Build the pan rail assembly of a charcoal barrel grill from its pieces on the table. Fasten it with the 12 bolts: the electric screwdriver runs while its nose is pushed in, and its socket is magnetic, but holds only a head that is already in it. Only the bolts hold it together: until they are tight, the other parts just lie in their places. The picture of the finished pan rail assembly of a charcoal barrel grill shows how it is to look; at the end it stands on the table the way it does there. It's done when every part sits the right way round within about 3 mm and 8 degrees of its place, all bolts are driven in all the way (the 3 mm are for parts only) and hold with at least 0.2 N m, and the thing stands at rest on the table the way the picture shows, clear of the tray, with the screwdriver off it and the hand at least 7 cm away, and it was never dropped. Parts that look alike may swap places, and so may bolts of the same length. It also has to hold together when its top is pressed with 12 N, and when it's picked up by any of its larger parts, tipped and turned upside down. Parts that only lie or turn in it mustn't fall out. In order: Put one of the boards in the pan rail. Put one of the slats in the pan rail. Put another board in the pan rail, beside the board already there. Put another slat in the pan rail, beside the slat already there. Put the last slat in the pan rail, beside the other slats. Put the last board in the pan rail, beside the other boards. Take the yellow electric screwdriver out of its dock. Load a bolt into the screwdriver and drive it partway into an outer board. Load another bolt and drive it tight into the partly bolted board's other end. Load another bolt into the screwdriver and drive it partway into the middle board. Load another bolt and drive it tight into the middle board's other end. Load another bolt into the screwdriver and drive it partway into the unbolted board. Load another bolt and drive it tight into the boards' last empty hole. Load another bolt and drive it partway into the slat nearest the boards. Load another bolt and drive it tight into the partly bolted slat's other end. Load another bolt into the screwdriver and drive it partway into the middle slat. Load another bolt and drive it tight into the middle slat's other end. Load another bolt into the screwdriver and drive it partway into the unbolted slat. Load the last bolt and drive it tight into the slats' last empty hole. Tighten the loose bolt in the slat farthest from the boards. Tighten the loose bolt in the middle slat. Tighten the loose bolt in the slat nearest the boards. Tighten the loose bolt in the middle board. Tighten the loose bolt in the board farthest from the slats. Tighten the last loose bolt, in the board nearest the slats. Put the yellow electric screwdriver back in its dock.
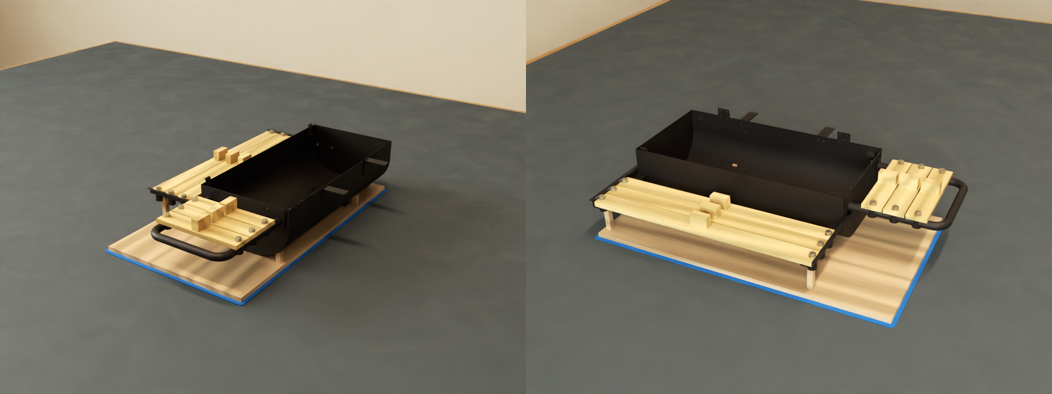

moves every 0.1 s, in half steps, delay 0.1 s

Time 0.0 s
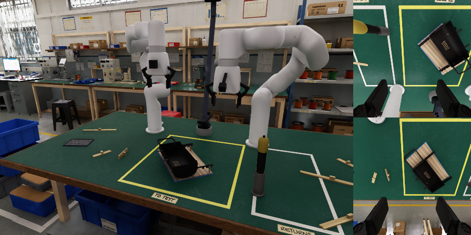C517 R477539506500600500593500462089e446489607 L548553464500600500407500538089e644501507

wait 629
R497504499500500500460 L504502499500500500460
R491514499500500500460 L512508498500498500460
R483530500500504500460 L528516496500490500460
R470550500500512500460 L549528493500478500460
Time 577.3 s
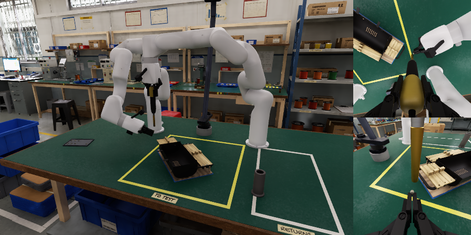C517 R460609536591542494493501400002e444491578 L464553536500600500420500561035e570501526

hold
hold
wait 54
L500500500
L500508500
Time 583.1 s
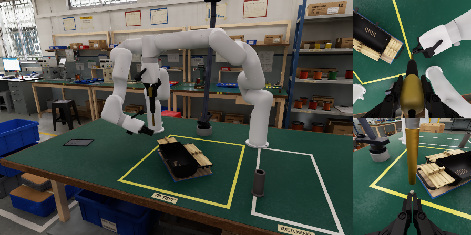C517 R460609536591542494493501400002e444491578 L464553536500600500420500561035e569501526

L500516500
L500520500
L500518500
L498514501
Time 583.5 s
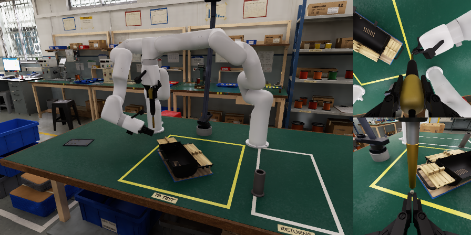C517 R460609536591542494493501400002e444491578 L464556536500600500420500561035e570501526

L500508500
L500504500
hold
hold
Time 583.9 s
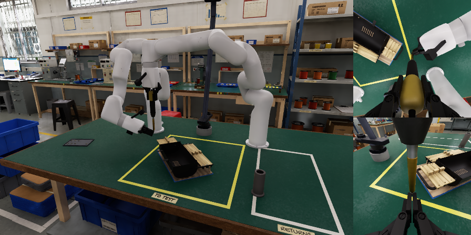C517 R460609536591542494493501400002e444491578 L464558536500600500420500561035e570501526

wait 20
L500502500
L500504500
L500504500
L500502500500498500500
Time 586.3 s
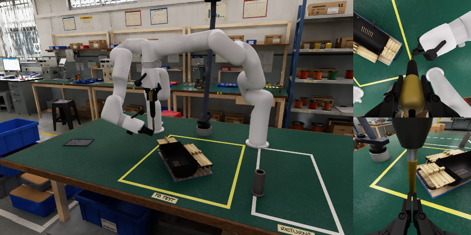C517 R460609536591542494493501400002e444491578 L464559536500600500420500560035e570501525

L500500500500492500500
L500500500500486500500
R500498500 L500500500500484500500
L500498500500484500500
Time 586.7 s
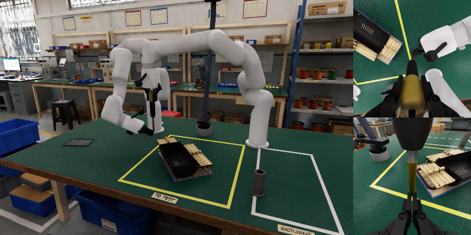C517 R460609536591542494493501400002e444491578 L464560536500600500416500554035e570501526

L500498500500484500500
L500498500500484500500
L500498500500484500500
hold
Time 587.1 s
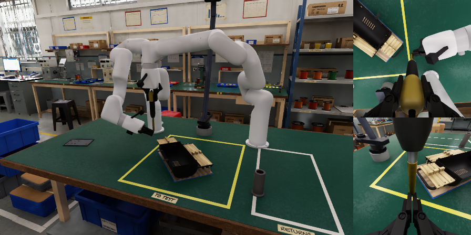C517 R460609536591542494493501400002e444491578 L464559536500600501410500543035e570501526

L501498502500500500500
L500498500500508500500
hold
hold
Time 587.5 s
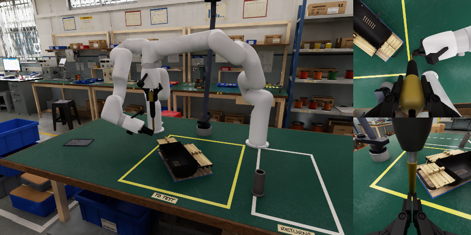C517 R460609536591542494493501400002e444491578 L464559536500600501411500546035e570501526

hold
hold
Le501500491
hold
hold
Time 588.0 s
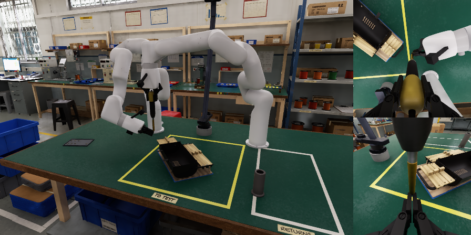C517 R460609536591542494493501400002e444491578 L464559536500600500411500546035e570501525

hold
hold
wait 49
R500502500500500500514
R500502500500500500506
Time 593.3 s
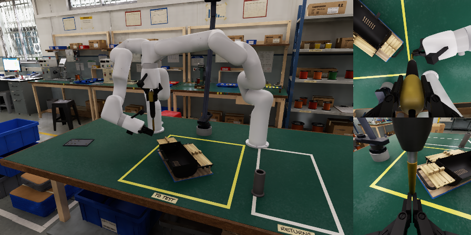C517 R460609536591542494493501400002e444491578 L464559536500600501411500546035e570501525

hold
L500498500
hold
hold
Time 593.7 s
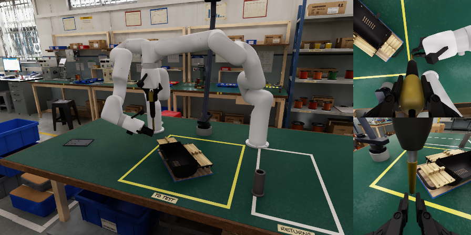C517 R460609536591542494493501400012e444492577 L464560536500600501411500546035e570501525

R498498501 L500494500
R489498500 L502486499
R475496501 L508478497
R454492502 L526476491500498500500
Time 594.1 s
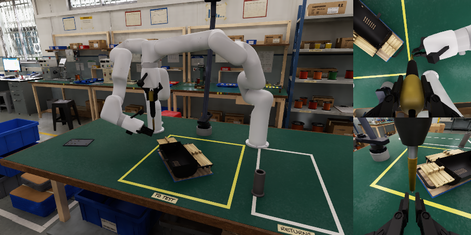C517 R458609536591542494493501400012e443492577 L464558536500600501411500546035e570500525

R433490503500500500497 L549478478500494500500
R412490504 L576486469500484500500
R399490509501504504500e474514480 L595494462500476500500
R395496508503516514500 L604500459498470501500
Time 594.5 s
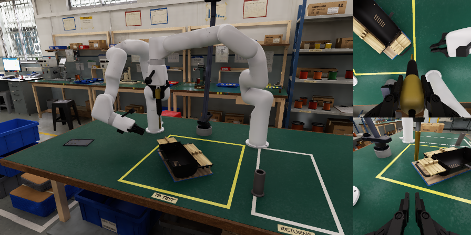C517 R438607538589544492491501400008e438494575 L481555529499600500406499535035e585492528

R398504505504526524500 L605504454497468499500
R404508505508538533500 L605512454499468498500
R411508506509544537500 L603516455499470498500
R414508509514546540500 L595518457500474500500
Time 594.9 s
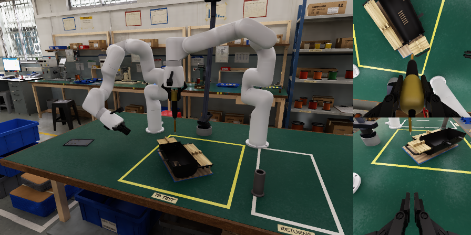C517 R419608539572564473464501407008e441491582 L502558520500600499401500513035e605488538

R414510509517548541500 L586516461500478500500
R417510506520546539500 L568516469500484500500
R413510508524548536500 L552516479499492498500
R413506506527548535500 L529514492499498498500
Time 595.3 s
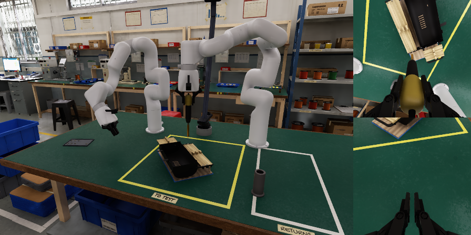C517 R403610540546581465439501421008e447488593 L514561515499600500400499504035e617488546

R416506509529548532500 L509512497
R417506506532548531500 L500506500
R420508509535546528500
R419508506537546525500
